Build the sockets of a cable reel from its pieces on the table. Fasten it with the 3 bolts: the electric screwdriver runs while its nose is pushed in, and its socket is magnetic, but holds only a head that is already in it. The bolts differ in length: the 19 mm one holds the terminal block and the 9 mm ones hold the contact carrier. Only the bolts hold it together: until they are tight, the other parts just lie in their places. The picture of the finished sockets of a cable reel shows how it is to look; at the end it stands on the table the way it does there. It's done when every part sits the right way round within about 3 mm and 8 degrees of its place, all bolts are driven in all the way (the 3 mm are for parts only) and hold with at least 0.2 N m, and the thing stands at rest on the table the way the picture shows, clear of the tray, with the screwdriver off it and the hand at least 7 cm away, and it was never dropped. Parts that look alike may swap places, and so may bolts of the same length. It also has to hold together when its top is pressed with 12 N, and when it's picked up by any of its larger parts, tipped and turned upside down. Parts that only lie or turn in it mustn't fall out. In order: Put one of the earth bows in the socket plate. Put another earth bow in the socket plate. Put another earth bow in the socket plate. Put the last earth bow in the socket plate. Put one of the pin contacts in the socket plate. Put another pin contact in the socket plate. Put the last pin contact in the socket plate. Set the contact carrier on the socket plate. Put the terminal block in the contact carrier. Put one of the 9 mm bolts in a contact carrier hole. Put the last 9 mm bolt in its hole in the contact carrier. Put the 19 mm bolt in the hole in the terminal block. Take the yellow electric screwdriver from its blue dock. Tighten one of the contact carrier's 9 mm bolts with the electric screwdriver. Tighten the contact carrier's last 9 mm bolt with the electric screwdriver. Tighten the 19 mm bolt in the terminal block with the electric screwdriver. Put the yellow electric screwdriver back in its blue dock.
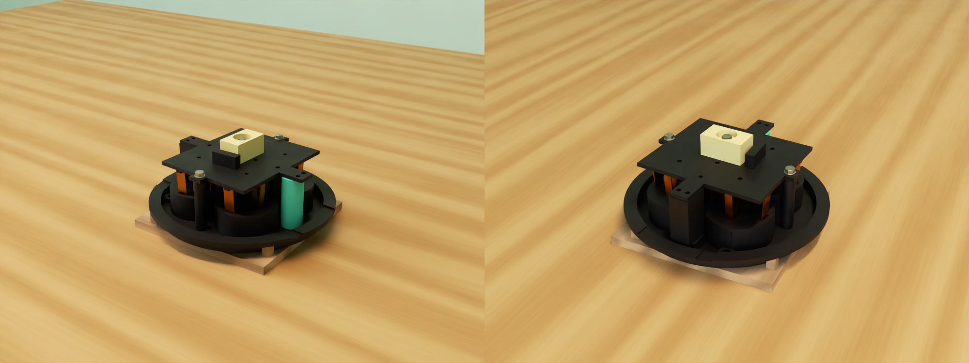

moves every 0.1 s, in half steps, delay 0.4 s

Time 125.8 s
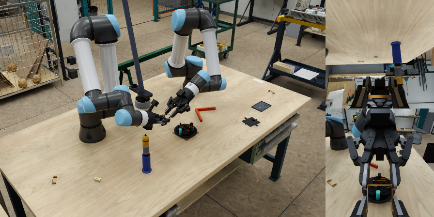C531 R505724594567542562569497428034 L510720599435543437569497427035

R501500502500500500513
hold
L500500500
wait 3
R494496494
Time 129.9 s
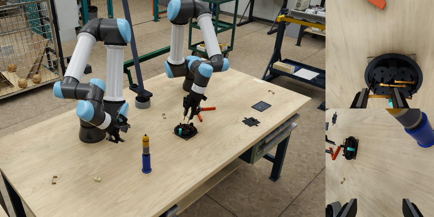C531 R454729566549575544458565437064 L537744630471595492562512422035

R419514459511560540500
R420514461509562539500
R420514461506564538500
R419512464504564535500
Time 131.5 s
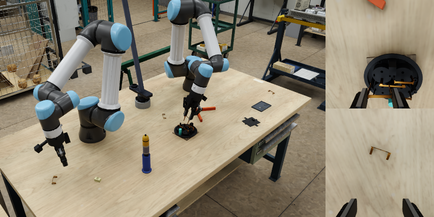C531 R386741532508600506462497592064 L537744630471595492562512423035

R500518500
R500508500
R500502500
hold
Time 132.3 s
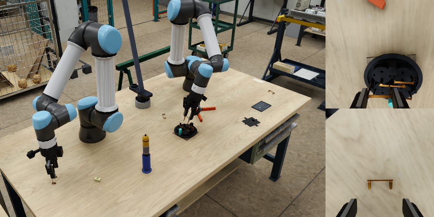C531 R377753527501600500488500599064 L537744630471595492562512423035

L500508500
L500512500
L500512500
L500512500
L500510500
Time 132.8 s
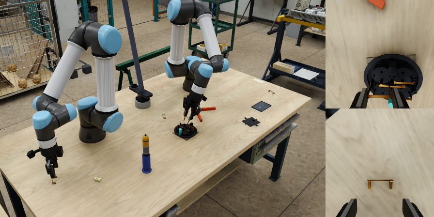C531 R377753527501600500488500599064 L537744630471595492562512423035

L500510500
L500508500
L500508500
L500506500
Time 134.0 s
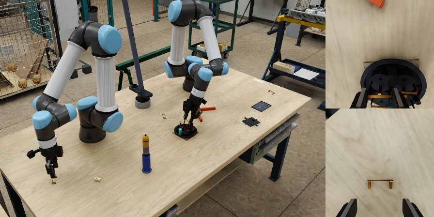C531 R377753527501600500488500599064 L537750630471595492562512423035

L499504498507500492500
L495504496513500486500
L500500500499500503500
L502502503492500509500
hold
R500500500
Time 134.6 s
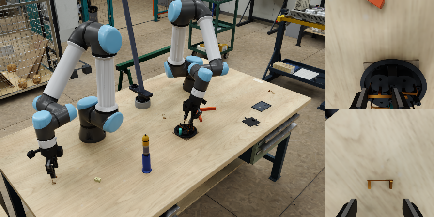C531 R377753527501600500488500599064 L537750630473596493562512423035

hold
hold
hold
L500498500498500501500
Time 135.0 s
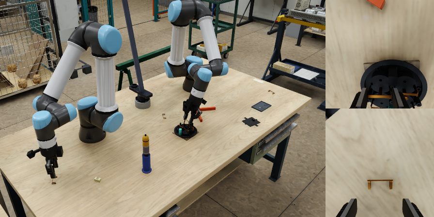C531 R377753527501600500488500599064 L537750630472596493562512423035

L500494500
L502490499
L502490499
hold
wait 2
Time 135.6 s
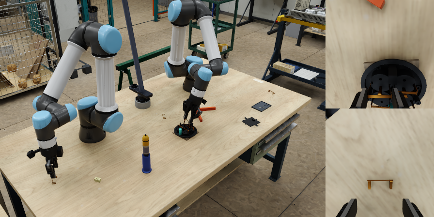C531 R377753527501600500488500599064 L537749630472596492562512423035

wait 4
L499498498
L497496499
L497498499499500503500
L500504500
L500508500
L501506502
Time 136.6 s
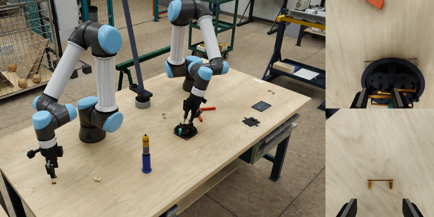C531 R377753527501600500488500599064 L537748630472596492562512423035

L501504502
L500504500
L500504500
hold
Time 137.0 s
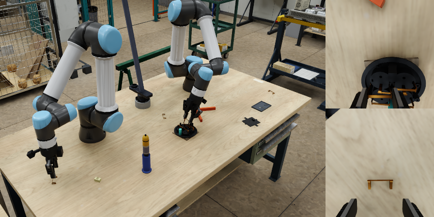C531 R377753527501600500488500599064 L537748630470595492562513423035

L500502500
L500502500
L501502502
L501502502501500497500
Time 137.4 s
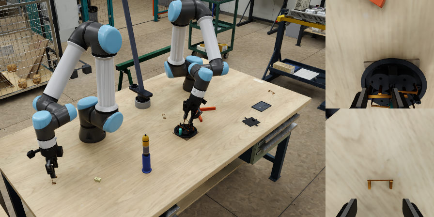C531 R377753527501600500488500599064 L537749630471595492562513423035

L499502498505500493500
L496502493511500487500
L495502491514500485500
L493500492517500481500
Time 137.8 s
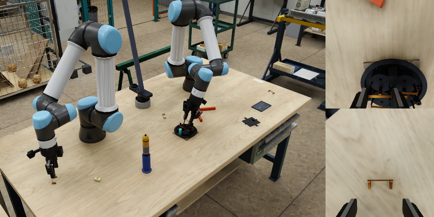C531 R377753527501600500488500599064 L537750630471595492562512423035

L493500492517500481500
L493500492517500481500
L495500496511500487500
L496500500
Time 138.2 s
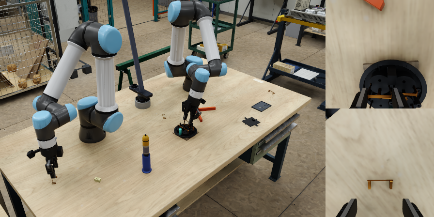C531 R377753527501600500488500599064 L537750629478598498563513423035

L497502502497500495500
R500500500 L497504502491500492500
L496504505487500489500
L496504505487500489500
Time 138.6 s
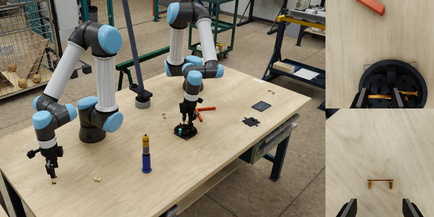C531 R377753527501600500488500599064 L536750628491599510565513425035

L498506504
L498508501
L500506500
hold
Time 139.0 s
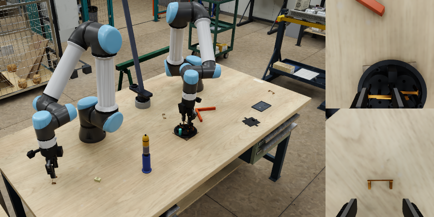C531 R377753527501600500488500599064 L535751629496600504565506424035

hold
hold
hold
L500500500499498498500
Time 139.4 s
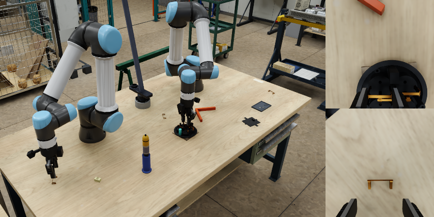C531 R377753527501600500488500599064 L534752629499600501565501424035

hold
L500500500500500500500
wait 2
L500500500500500500514
L500500500500500500505
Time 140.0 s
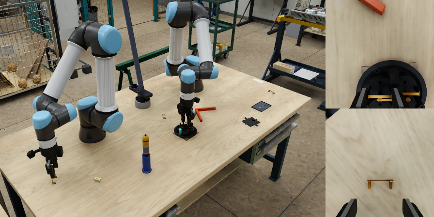C531 R377753527501600500488500599064 L534752629500600500566500425035

hold
hold
hold
hold
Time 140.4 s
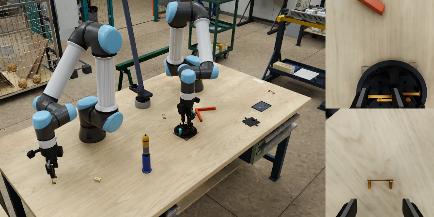C531 R377753527501600500488500599064 L534752629500600501566501424041

L500498500
L501494502
L500488500
L500482500
L500480500
L500482500
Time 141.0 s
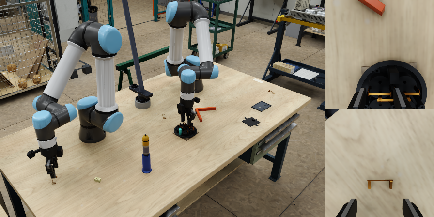C531 R377753527501600500488500599064 L534752629500600501566501424040

L500488500
L500494500
hold
hold
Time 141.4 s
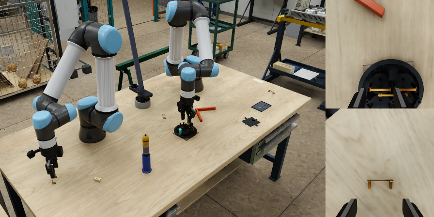C531 R377753527501600500488500599064 L534749629500600501566501424040

hold
hold
hold
hold
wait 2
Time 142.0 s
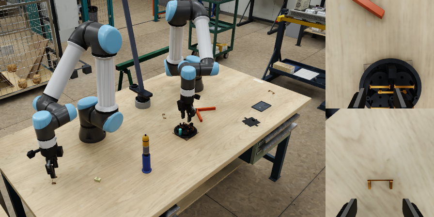C531 R377753527501600500488500599064 L534747629500600501566501424040

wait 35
R500504500
R500514500
R500524500
R500534500500498500500
R502538499
R503536501
R501526502
R500516500
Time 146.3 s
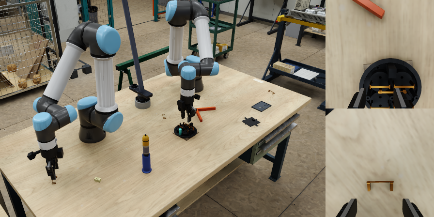C531 R377755527501600500488500599064 L534747629500600501566501424040

hold
R500502500
R500500500500500500478
hold
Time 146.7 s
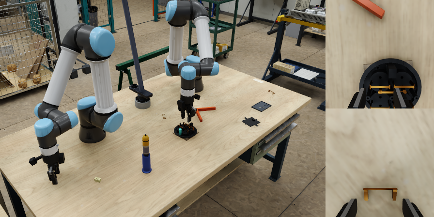C531 R377763527501600500487500599064 L534747629500600501566501424040

R500500500
hold
hold
R500500500500500500496
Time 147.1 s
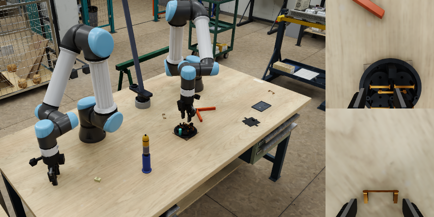C531 R377764527501600500487500599063 L534747629500600501566501424040

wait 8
R498492501 L497490499498500501500
R498476501 L491476496496500505500
R505450504500496500500 L476460486486500515500
R515424510503488498500 L454444476470498531500
R534422522505470493500 L435436468459496545522
R556446537509450488500 L429440465456498551500
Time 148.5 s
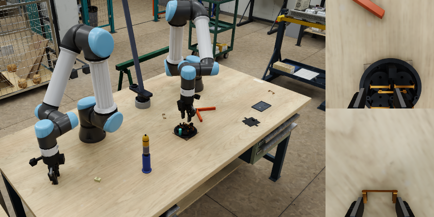C531 R377763527501600500487500599046 L534746629499600500566501424040

R572468548511434482500 L422438462452498556500
R576486551511430480500 L421438463452498556500
R577492553509428476500 L419442459452498556500
R576494551507430475500 L419458457453498555500
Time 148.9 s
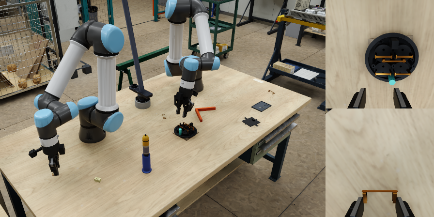C531 R380750529503600501476499597046 L525735625480596481567499426045

R576492551505430472500 L433490465463500544500
R577494553504430470500 L455530478480502525500
R574494552501432469500 L477544484
R578494550498432469500 L489538488496500505500
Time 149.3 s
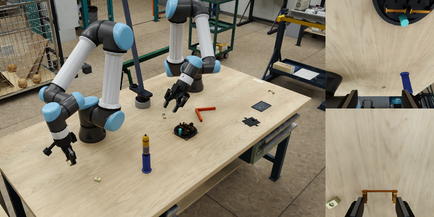C531 R396745540513599511432500573046 L508722616448570451568500427062

R579494549496434465500 L495522496
R578494550495436464500
R576494551492436463500 L500502500
R575496554491436461500
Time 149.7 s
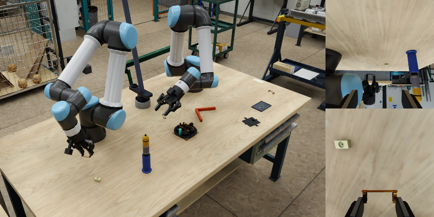C531 R412743551523595521406516531046 L498725610436550441569501427062

R575496554490438459500
R578492554487440457500
R577490553484442456500
R576494551483444454500
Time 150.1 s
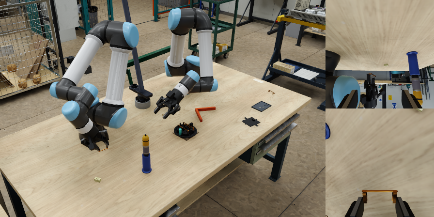C531 R429742562534589531410540483046 L497728609436548440569501427062

R578494550482446453500
R581494552481446451500
R579492549481448451500
R578492550477450449500
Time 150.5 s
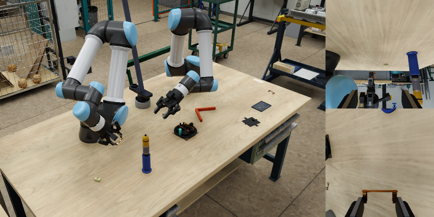C531 R446740574543581540443558443046 L497728609436548440569501427062

R573492550476454447500
R572492548476454447500
R574492547473456446500
R575494549472460444500
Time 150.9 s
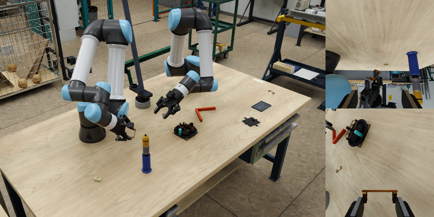C531 R462739585551571548492560420046 L497728609436548440569501427062

R571494547473466446500
R560494539478472455500
R544496528483480466500
R530498520489488477500
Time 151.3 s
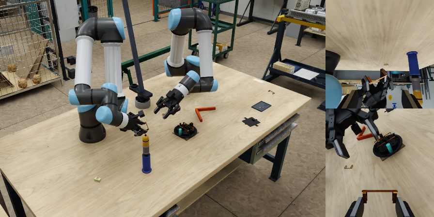C531 R478737595558560555540538417046 L497728609436548440569501427062

R518498511494494485500
hold
hold
hold
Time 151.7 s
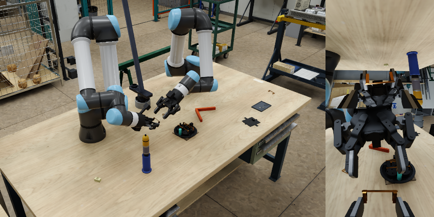C531 R491736604563550560566507425046 L497728609436548440569501427062

hold
hold
hold
L499502498
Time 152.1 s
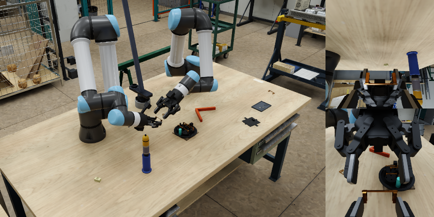C531 R493736605565547560568501426046 L497728609436548440569501427062

L499510494500502500500
L496514493498502501500
L497514495
L496510498
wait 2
L500500500501500502482
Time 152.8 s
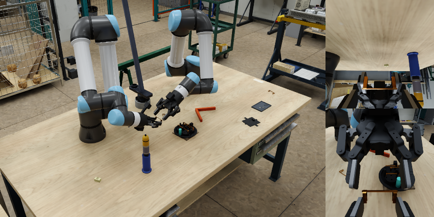C531 R493736605565547560568501426046 L497730608435548441568501427062

hold
L500500500500500500500
hold
hold
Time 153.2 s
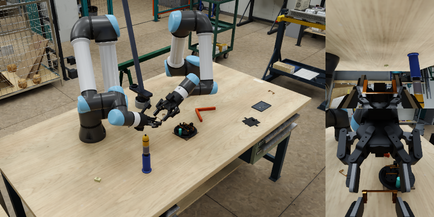C531 R493736605565547560568501426046 L497731608435547441568501427062

L500502500500500500495
hold
hold
hold
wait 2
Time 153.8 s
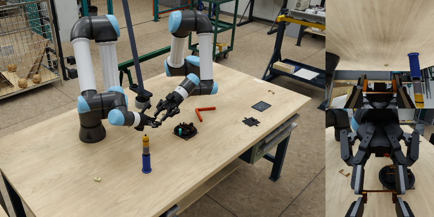C531 R493736605565547560568500426046 L497731608435547441568502427049

R500498500500500500515
R500498500500500500513
hold
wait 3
R499498498
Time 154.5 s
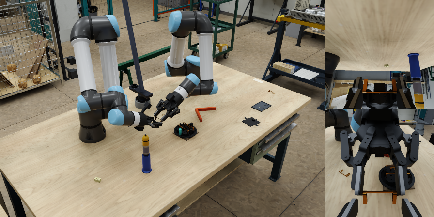C531 R493736605565547560568500426058 L497731608435547441568502427049

R493494492
R487490486
R483486482
R481486483
R486490487
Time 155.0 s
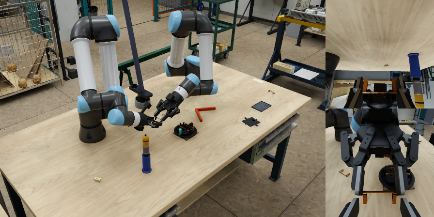C531 R493735605565547560568500426059 L497731608435547441568502427049

R492496493
hold
hold
hold
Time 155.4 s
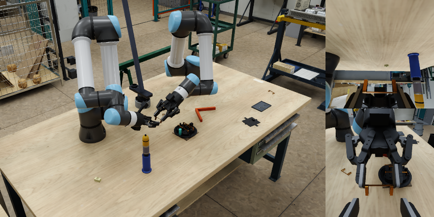C531 R489733601565547559567500426059 L497731608435547441568502427049

hold
hold
hold
hold
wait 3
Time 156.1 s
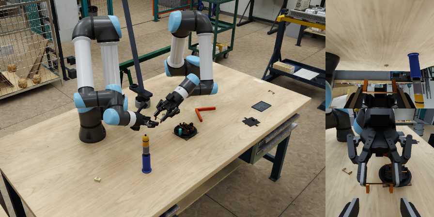C531 R489732601565547560568500426059 L497731608435547441568502427049

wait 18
L511502503502500496500
L526504508506500494500
L547510514510502490500
L574516520515502482500
L587520523517502478500
L591522528521502476500
L590526531523502475500
L588528532523502475500
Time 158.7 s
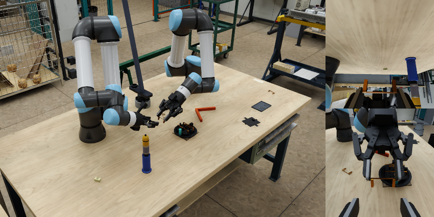C531 R489732601565547560568500426059 L502732610437552443568502426049

L568536525517500481500
L541544515509500488500
L517542506505500493500
L504530500
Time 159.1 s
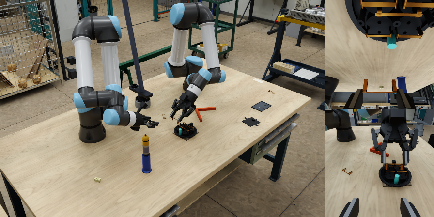C531 R489732601565547560568500426059 L521737616445568452567501425049

L499516498
hold
L500502500
hold
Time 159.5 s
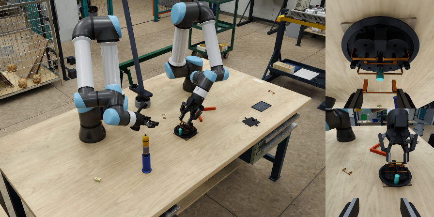C531 R489732601565547560568500426059 L532746619451577458566501425049

hold
hold
hold
L498502501
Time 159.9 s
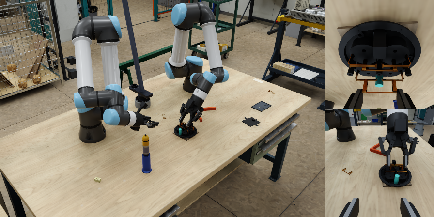C531 R489732601565547560568500426059 L532748619452577458566501425049

L498504501
L500508500
L500510500
L500510500
L500508500
L500510500497500499500
